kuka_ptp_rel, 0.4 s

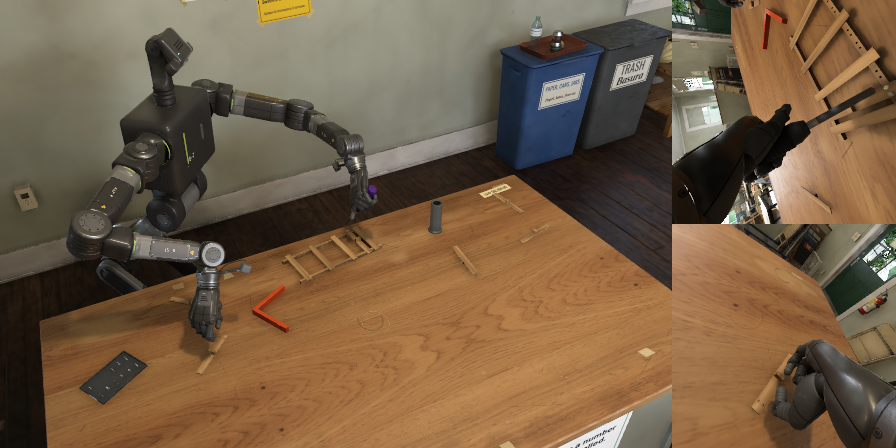R joints 78 87 -102 117 43 -85 125, 329 -522 810, 0 0 -100, 11 -99 0, 9, tips 18 30 107, 18 65 108, 7 43 74, -10 40 66, -21 39 60. L joints 79 14 -75 61 -97 47 96, 676 -14 913, 72 -3 -69, 25 94 21, 0, tips 63 -97 79, 21 -34 82, 5 -28 68, -11 -27 64, -29 -45 75. Torso joints 272. Base. Camera 977 -1519 2001, -22 77 -59, 97 25 -5

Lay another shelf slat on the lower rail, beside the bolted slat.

R: PTP_REL {A1 -1.74, A2 1.20, A3 -0.01, A4 -4.85, A5 3.20, A6 0.70, A7 4.39}
R: GRIP(9.3)
L: PTP_REL {A1 -0.01, A2 0.01, A3 0.02, A4 -0.03, A5 0.04, A6 0.00, A7 -0.06}
